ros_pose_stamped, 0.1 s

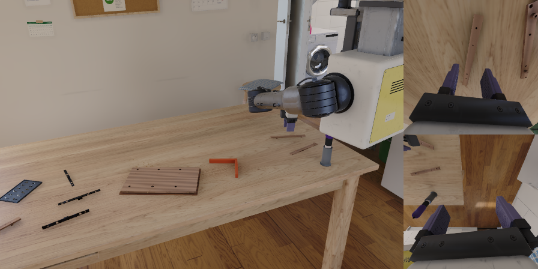R 316 -381 337, 0 0 -100, 0 -100 0, 94. L 493 -144 68, 0 0 -100, -86 51 0, 46. Base. Camera -564 1007 763, 78 -46 -43, -52 -85 -4
right_pose: {position: {x: 0.3165, y: -0.3809, z: 0.3366}, orientation: {x: -1.000, y: -0.001, z: 0.002, w: 0.001}}
right_gripper: {position: 0.0940}
left_pose: {position: {x: 0.4931, y: -0.1444, z: 0.0678}, orientation: {x: -0.495, y: 0.869, z: -0.001, w: 0.001}}
left_gripper: {position: 0.0461}
base: {forward: 0.0000, left: 0.0000, turn_left: 0.000}

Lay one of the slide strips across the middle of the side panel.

right_pose: {position: {x: 0.3164, y: -0.3810, z: 0.3367}, orientation: {x: -1.000, y: -0.001, z: 0.002, w: 0.001}}
left_pose: {position: {x: 0.4943, y: -0.1463, z: 0.0528}, orientation: {x: -0.495, y: 0.869, z: -0.002, w: 0.001}}
left_gripper: {position: 0.0291}
